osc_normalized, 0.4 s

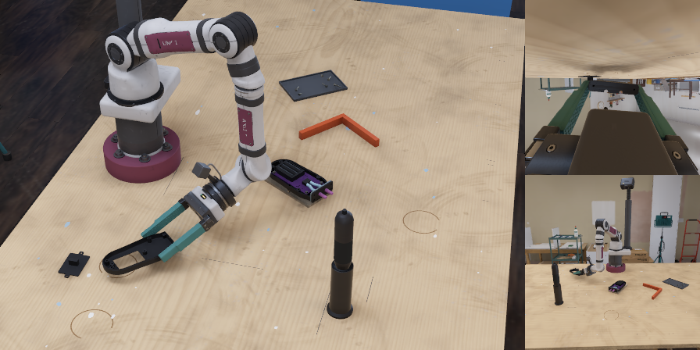R 146 -293 34, -61 -69 -38, 71 -69 11, 73. Camera 686 -1460 1160, -21 77 -60, 96 26 -1

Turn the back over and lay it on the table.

[0.042, 0.038, 0.182, -0.377, -0.441, -0.400, -0.58]
